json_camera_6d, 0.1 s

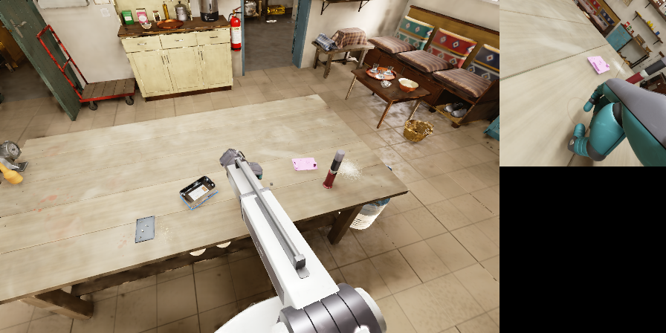R 13 60 1100, 1 70 72, 87 -36 33, 10, tips 18 28 104, 17 68 105, 6 37 87, -9 31 78, -18 32 70. Base. Camera 904, 0 -68 -73
{"arm": {"position": [0.013, 0.060, 1.100], "rotation": [-0.491, -0.622, 0.610, 0.871, -0.360, 0.335], "gripper": 0.010, "thumb": [0.018, 0.028, 0.104], "index": [0.017, 0.068, 0.105], "middle": [0.006, 0.037, 0.087], "ring": [-0.009, 0.031, 0.078], "little": [-0.018, 0.032, 0.070]}, "base": [0.000, 0.000, 0.000]}

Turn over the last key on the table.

{"arm": {"position": [0.066, 0.068, 1.106], "rotation": [-0.444, -0.645, 0.621, 0.896, -0.329, 0.299], "gripper": 0.010, "thumb": [0.018, 0.028, 0.104], "index": [0.017, 0.068, 0.106], "middle": [0.006, 0.037, 0.087], "ring": [-0.009, 0.031, 0.077], "little": [-0.018, 0.032, 0.070]}, "base": [0.000, 0.000, 0.000]}
